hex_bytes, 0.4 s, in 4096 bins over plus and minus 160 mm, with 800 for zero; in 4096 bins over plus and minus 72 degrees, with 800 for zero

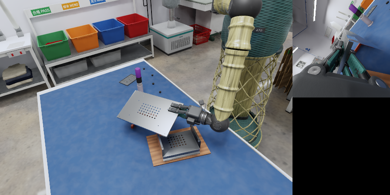R 78 650 726, -84 2 54, 16 96 22, 0. Base. Camera 831, -6 61 79, 100 9 0

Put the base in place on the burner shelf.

7E17F97968037F4800FF37FF800802
